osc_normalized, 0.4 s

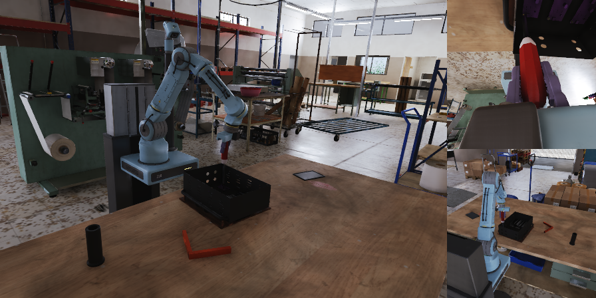R 472 122 200, -20 -5 -98, 25 -97 0, 27. Base. Camera 1338 -778 559, -67 69 -28, 70 71 4

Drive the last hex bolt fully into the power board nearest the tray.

[0.002, -0.002, -0.029, 0.000, 0.000, 0.000, 0.99, 0.000, 0.000, 0.000]
